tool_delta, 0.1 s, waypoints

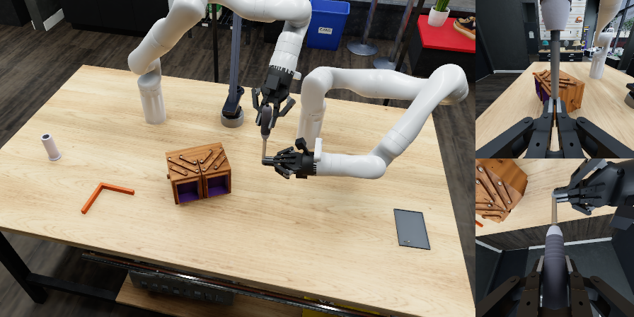R 89 687 852, -28 75 -60, 90 -1 -44, 29. L 111 852 847, -97 14 21, 22 0 98, 2. Camera 1046, 1 70 71, 100 -1 0

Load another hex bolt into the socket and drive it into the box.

R499500498501500499471 L502500500500500500499
